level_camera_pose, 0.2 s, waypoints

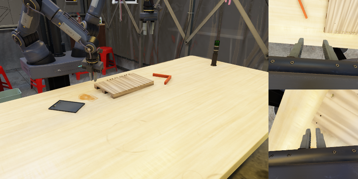R -239 407 1101, -9 94 32, 95 17 -25, 12. L 90 176 1332, 0 100 0, -77 0 -63, 48. Base. Camera 477, 0 40 92, 100 0 0
R440602525491594532595517475012 L523544583500600500423500437048 B500500500

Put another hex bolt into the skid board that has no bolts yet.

R430602515480598506595521475015
